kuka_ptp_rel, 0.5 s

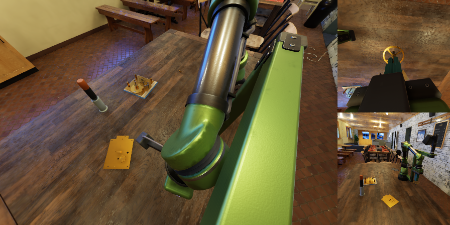R joints -44 22 54 100 -42 81 -114, 13 397 189, 0 0 -100, -25 97 0, 3. Camera 19 441 534, 30 -46 -83, -84 -55 0

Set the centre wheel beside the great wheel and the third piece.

PTP_REL {A1 5.74, A2 -0.96, A3 -3.70, A4 0.18, A5 2.06, A6 -1.00, A7 3.48}
GRIP(0.0)
